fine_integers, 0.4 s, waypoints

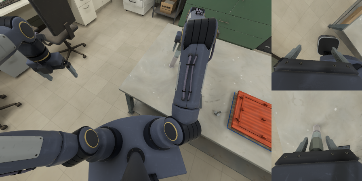R 567 -407 166, 0 0 -100, -47 -88 0, 62. L 373 290 281, 0 0 -100, 0 -100 0, 108. Base. Camera 35 -10 690, 45 -7 -89, -16 -99 0
56700,-40654,16648,30475,-7609,31,6227,37264,29043,28127,-31402,-32,72,10784,0,0,0

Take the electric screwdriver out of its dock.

56693,-40643,16704,30472,-7606,28,1543,37277,29059,28117,-31413,-32,80,10784,-8,-2,5
